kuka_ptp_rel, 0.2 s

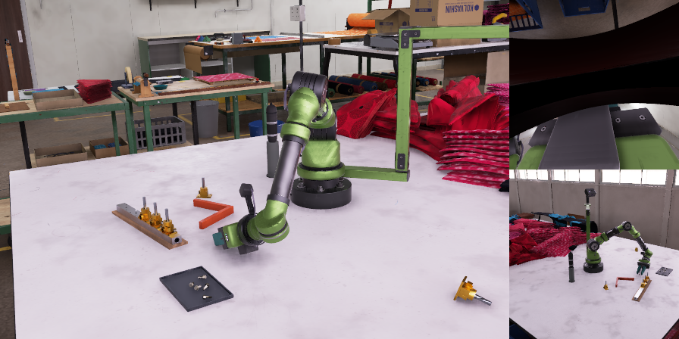R joints -11 59 -11 88 -68 99 -62, 360 -134 18, -51 -75 -43, 83 -56 0, 24. Camera 1451 399 540, -89 -36 -29, -37 93 -4

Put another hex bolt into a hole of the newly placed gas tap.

GRIP(0.3)
